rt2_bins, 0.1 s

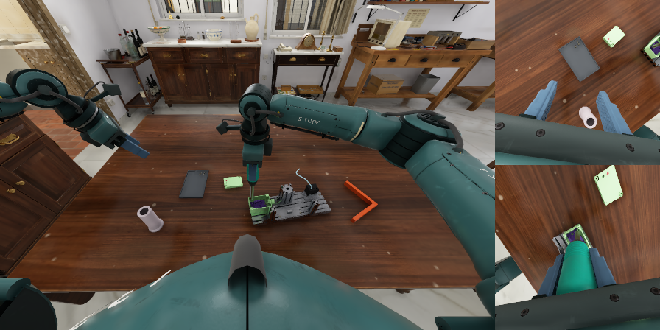R 443 -17 200, 0 0 -100, 100 -10 0, 36. L 481 314 259, 30 -30 -91, -71 -71 0, 60. Base. Head 0 45. Camera 111 0 560, 71 0 -71, 0 -100 0

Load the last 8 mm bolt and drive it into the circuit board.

0 128 128 126 128 128 128 254 128 128 128 128 128 128 115 128 128 128 128 128
